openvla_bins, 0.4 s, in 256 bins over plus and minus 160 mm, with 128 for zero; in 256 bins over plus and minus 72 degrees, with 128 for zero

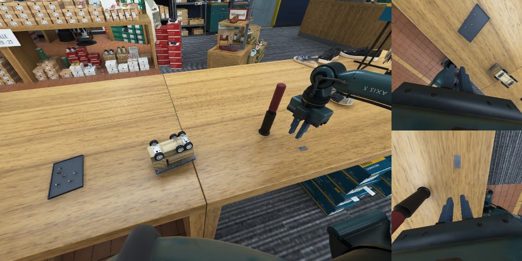R 352 8 581, -1 75 66, 44 60 -67, 17. L -376 31 288, 0 74 67, 63 -52 58, 12. Base. Head -16 42. Camera 497, 0 -74 -67

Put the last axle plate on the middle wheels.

173 139 146 128 142 141 41 128 128 128 128 128 128 27 128 128 128 128 128
